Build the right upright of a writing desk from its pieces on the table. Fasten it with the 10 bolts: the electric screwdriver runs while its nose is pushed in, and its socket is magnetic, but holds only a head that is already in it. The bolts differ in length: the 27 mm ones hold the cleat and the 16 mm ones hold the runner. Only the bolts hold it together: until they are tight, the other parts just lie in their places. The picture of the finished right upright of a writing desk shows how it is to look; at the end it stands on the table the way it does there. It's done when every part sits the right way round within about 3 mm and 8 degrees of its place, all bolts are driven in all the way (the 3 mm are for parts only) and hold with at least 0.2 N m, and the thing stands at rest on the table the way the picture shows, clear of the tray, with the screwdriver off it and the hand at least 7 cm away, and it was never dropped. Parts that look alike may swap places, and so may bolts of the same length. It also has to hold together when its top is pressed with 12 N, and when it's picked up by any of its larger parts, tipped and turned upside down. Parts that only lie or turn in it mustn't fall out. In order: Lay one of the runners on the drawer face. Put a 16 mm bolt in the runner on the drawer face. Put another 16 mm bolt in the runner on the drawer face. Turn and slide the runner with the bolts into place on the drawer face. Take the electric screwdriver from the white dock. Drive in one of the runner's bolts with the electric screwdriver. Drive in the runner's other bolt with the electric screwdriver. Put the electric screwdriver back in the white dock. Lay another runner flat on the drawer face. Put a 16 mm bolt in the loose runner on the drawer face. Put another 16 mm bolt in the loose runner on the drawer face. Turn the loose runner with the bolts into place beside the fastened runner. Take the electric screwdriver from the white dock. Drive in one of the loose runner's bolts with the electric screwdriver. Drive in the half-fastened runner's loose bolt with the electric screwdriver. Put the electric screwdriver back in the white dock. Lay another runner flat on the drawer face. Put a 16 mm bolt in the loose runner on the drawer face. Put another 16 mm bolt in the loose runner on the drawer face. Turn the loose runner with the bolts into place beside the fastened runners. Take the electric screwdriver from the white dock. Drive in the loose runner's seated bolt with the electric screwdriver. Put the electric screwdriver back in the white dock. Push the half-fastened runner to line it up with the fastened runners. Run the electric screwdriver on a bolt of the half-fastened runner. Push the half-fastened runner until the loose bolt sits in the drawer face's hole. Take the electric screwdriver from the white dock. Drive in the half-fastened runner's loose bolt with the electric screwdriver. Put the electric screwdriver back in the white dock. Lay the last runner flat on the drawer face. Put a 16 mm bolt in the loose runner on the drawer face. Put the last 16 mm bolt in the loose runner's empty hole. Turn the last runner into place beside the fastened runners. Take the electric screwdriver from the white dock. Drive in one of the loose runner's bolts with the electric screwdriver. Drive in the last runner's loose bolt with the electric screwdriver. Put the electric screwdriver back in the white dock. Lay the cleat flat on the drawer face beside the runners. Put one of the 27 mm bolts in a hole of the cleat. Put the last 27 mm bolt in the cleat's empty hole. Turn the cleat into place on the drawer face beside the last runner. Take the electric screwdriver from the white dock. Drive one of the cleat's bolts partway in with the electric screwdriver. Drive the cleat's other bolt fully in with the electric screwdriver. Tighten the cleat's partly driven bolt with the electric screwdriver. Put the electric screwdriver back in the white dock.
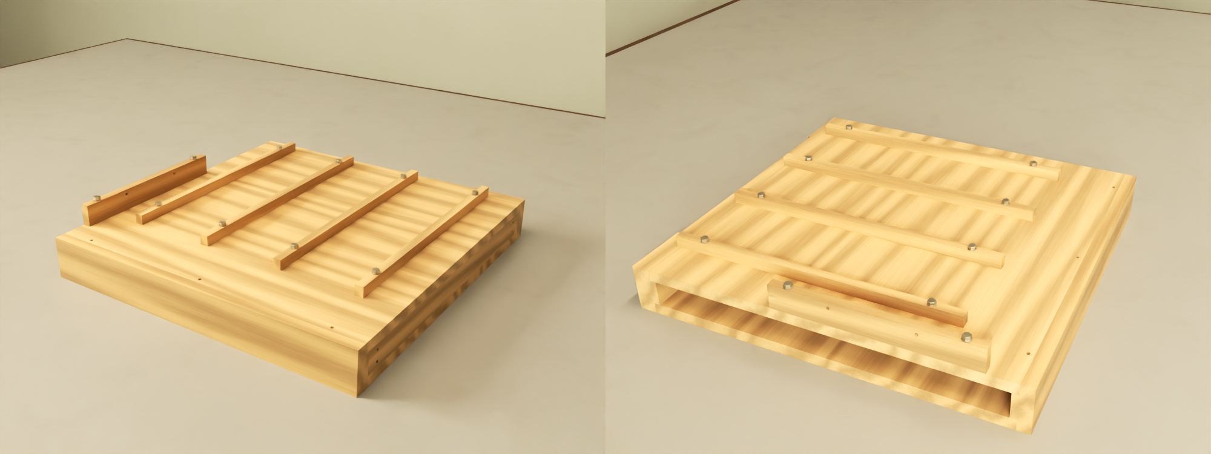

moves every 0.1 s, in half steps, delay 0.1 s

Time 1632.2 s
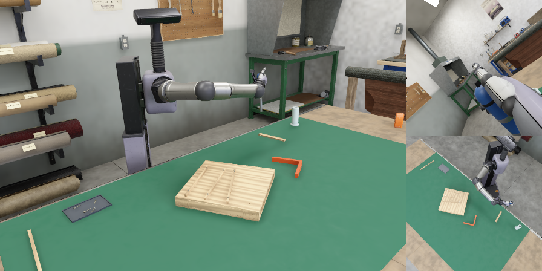C522 R564585672458492590591497542000t556580566i518549580m504544578r490548577e500581586

B458464519
B464468516
B471475513
B480484509
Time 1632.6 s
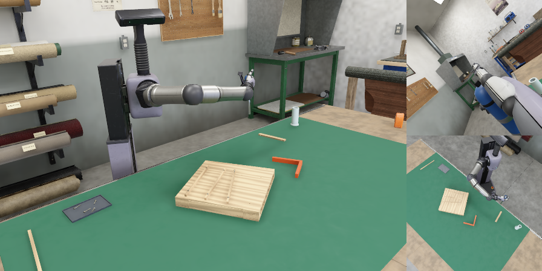C522 R547585662453492588588497547000t556580566i518549580m504544578r490548577e488581573

B491493504
hold
hold
hold
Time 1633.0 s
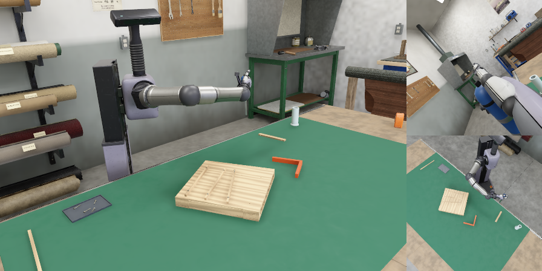C522 R544585661452492588588497548000t556580566i518549580m504544578r490548577e484581569

hold
hold
hold
hold
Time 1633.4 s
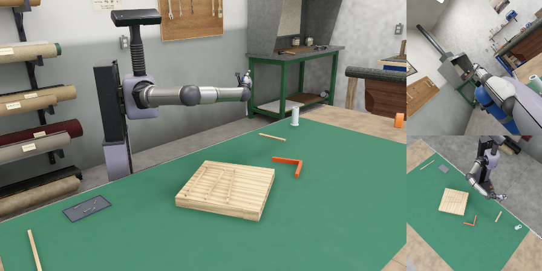C522 R544585661452492587588497548000t556580566i518549580m504544578r490548577e485581569

hold
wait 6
R497496498
R495496481498508499500
R493496456500518500500
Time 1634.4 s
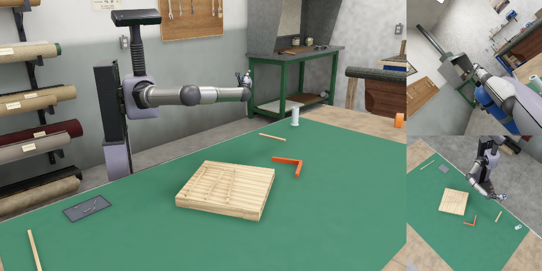C522 R544585660452492588588497548000t556580566i518549580m504544578r490548577e484581569

R488496423501530498500
R482496397501540498500
R478496380501546498500
R477498375500548500500
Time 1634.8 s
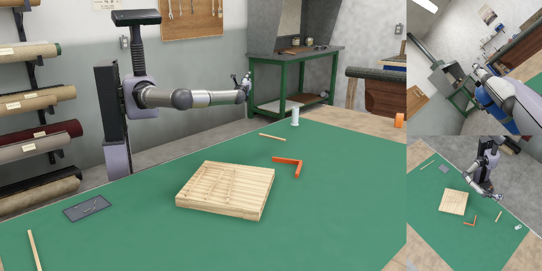C522 R543585648467491594595497532000t556580566i518549580m504544578r490548577e477582560

R477498375500548500500
R478498376500548500500
R479498374500550500500
R479498374501550498500
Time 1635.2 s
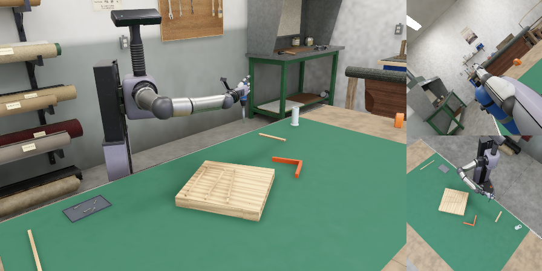C522 R541585628494491599600497506000t556580566i518549580m504544578r490548577e459587548

R479498371501550498500
R478498373501548498500
R478496373500550500500
R478496376500550500500r500499499
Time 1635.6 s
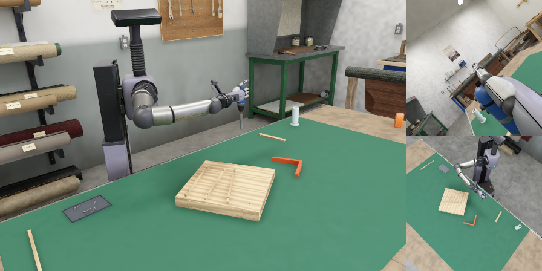C522 R539585607521490597598497479000t556580566i518549580m504543578r490548577e441594542

R478496376500550500500
R480496377500550500500
R480498377500550500500m500499497
R480500377500550500500r500499498
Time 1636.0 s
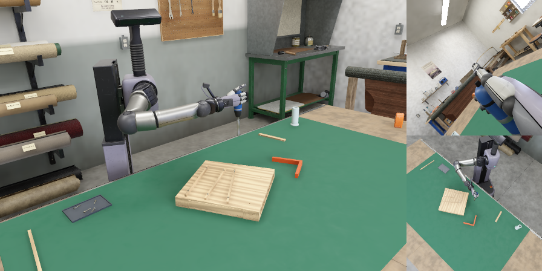C522 R537585587547489588588497453000t556580566i518549580m504543578r490548577e426598542

R480500377500550500500
R482500378500550500500
R482498378500550500500
R482496378503550499500
